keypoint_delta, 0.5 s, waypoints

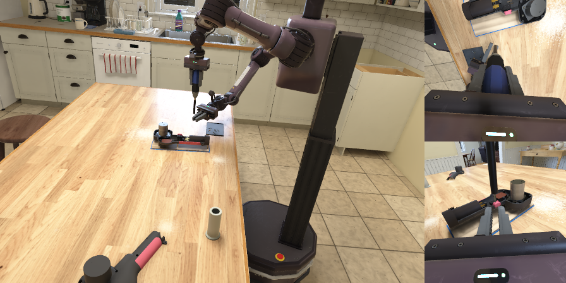R -26 631 1369, -59 13 -80, -81 0 59, 10. L -38 439 1357, 2 100 4, -96 0 29, 32. Base. Camera 725, 4 48 87, 100 -9 0

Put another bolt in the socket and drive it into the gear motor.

R522468508508563516518584522 L412515480531501492470501511 B500500500
